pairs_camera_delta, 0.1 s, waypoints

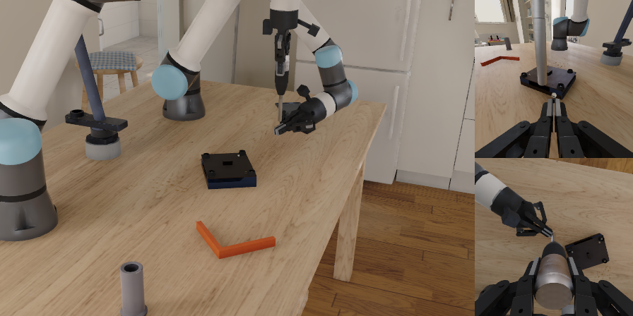R 120 -253 1554, -2 92 39, -21 38 -90, 37. L 128 -85 1652, -77 43 -48, -63 -33 71, 2. Camera 658, 2 -92 -39

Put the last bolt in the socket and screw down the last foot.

R: position x=-8 y=+6 z=+11 rotation rx=+0.1 ry=-0.7 rz=-0.5 grip=-10 | L: position x=+0 y=+0 z=+0 rotation rx=+0.0 ry=+0.1 rz=+0.1 grip=-2
